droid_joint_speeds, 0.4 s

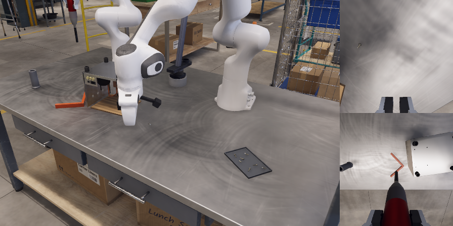R joints 41 -35 -21 132 -12 81 26, 431 -264 1210, 0 0 -100, 0 100 0, 34. L joints 6 22 14 127 3 36 -38, 555 171 856, -12 -8 -99, 80 58 -15, 8. Camera 1266 853 1408, -71 -51 -48, -58 81 0

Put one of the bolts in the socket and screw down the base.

[0.00, 0.00, 0.00, 0.00, 0.00, 0.00, 0.00, 1.00, 0.01, -0.11, 0.08, 0.31, -0.21, -0.28, -0.42, 0.89]
